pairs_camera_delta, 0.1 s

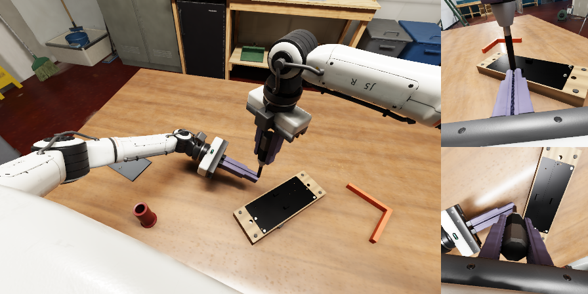R 114 19 509, 0 64 77, 60 62 -51, 30. L 105 94 608, 90 44 -6, -38 71 -59, 2. Base. Head 23 50. Camera 598, 0 -64 -77

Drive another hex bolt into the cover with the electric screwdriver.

R: rotation rx=+0.0 ry=+8.3 rz=+10.0 grip=-10 | L: position x=+0 y=+0 z=-1 rotation rx=-0.1 ry=+0.2 rz=-0.1 grip=-2 | head pan=-0.1 tilt=+0.0
